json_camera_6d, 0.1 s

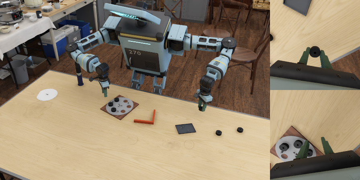R -222 25 1728, 0 81 58, -39 -54 75, 42. L 450 120 1596, -1 82 57, -35 -54 76, 34. Base. Camera 1090, 0 -81 -58
{"right": {"position": [-0.222, 0.025, 1.728], "rotation": [-0.921, 0.228, -0.316, -0.389, -0.539, 0.747], "gripper": 0.042}, "left": {"position": [0.450, 0.120, 1.596], "rotation": [-0.935, 0.198, -0.294, -0.355, -0.539, 0.764], "gripper": 0.034}, "base": [0.000, 0.000, 0.000]}

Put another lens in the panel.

{"right": {"position": [-0.271, 0.021, 1.734], "rotation": [-0.955, 0.175, -0.241, -0.298, -0.558, 0.775], "gripper": 0.042}, "left": {"position": [0.399, 0.118, 1.598], "rotation": [-0.941, 0.179, -0.287, -0.337, -0.550, 0.764], "gripper": 0.020}, "base": [0.000, 0.000, 0.000]}
